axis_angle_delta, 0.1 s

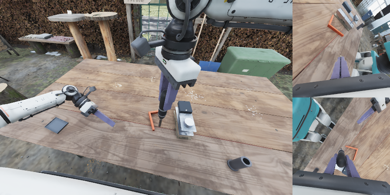R 378 -16 321, 0 1 -100, 90 43 0, 33. L 383 240 83, -19 -76 -62, -56 -43 70, 2. Base. Head 9 47. Camera 149 13 583, 67 11 -73, 16 -99 0

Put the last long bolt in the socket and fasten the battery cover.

right position: 0.0 0.0 -0.9; rotation: 0.31 0.03 -0.95 0.9; gripper: 0.0
left position: 0.2 -4.5 0.3; rotation: -0.47 -0.68 -0.57 17.6; gripper: 0.3
base: 0.0 0.0 0.0
head: -0.1 0.0
